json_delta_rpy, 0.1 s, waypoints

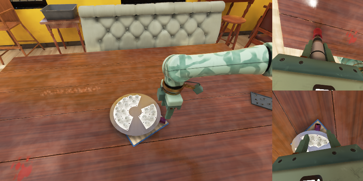R 478 -176 862, 0 0 -100, -100 5 0, 55. L 353 587 916, 0 0 -100, 0 -100 0, 32. Base. Head -8 46. Camera 176 -11 1303, 69 -10 -72, -14 -99 0

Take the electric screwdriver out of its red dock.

{"right": {"position": {"x": 0.2, "y": 0.1, "z": 0.2}, "rotation": {"roll": -0.2, "pitch": 0.4, "yaw": 0.0}}, "left": {"position": {"x": -0.5, "y": 0.4, "z": 72.9}, "rotation": {"roll": 0.1, "pitch": 0.1, "yaw": 0.6}, "grip": 0.20}, "base": {"forward": 0.2, "left": 0.6, "turn_left": 0.0}, "head": {"pan": 0.6, "tilt": 0.0}}
